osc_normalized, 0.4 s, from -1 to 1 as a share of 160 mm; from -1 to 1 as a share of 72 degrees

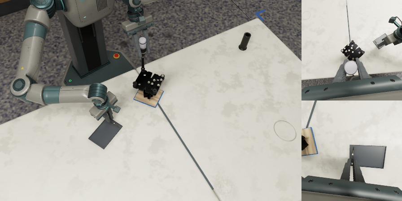R 629 -248 799, -3 12 -99, 22 -97 -12, 10. L 552 13 1036, 34 -3 -94, -9 -100 0, 33. Base. Camera 1322 -527 2128, -42 32 -85, 59 81 1

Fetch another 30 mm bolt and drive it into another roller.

[0.000, 0.000, 0.000, 0.000, 0.000, 0.000, 0.84, -0.002, 0.001, -0.016, 0.000, 0.000, 0.000, 0.72, 0.000, 0.000, 0.000]
